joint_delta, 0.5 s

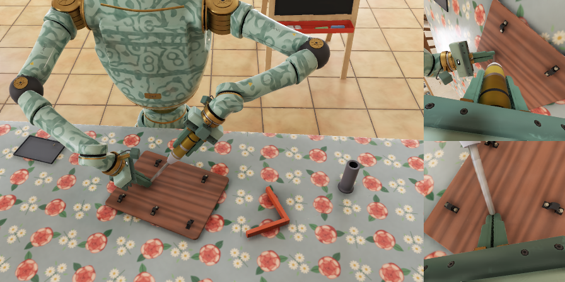R joints 81 18 -95 76 125 -63 132, 493 34 25, -20 58 -79, 94 34 0, 2. L joints 87 66 -91 126 97 -47 70, 451 149 144, 24 -63 -74, 8 77 -63, 37. Torso joints 261. Base. Camera 1279 308 1012, -70 -6 -71, -8 100 -1

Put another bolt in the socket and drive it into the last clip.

R499499499497499499498499 L496490499496489504507490 B500500500
